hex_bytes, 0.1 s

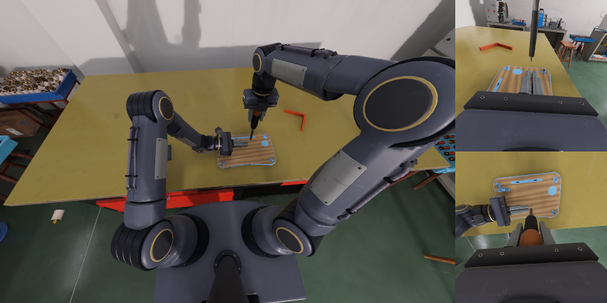R 110 447 420, 0 100 0, 100 0 9, 34. L 87 625 414, 98 18 9, 9 -1 -100, 2. Base. Camera 718, 0 86 51, 100 0 0

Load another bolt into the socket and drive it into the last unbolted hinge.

8938BA86B800800800C7F7B479E89C7FB6997FCFFF800800800
